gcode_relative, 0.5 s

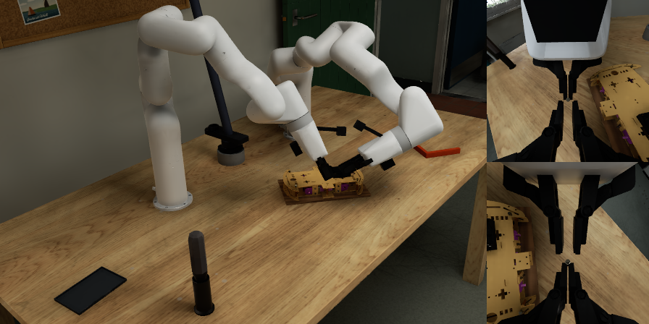R 473 -83 133, 47 13 -87, 65 -72 25, 2. L 520 -38 141, -59 -68 -44, -64 72 -26, 13. Camera 1227 -1187 815, -63 64 -44, 73 68 -6

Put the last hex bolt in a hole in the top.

T1 G91 G1 X4.8 Y1.9 Z-9.0 A0.0 B0.0 C0.0 S0.0
T2 G91 G1 X-1.2 Y-1.1 Z-1.5
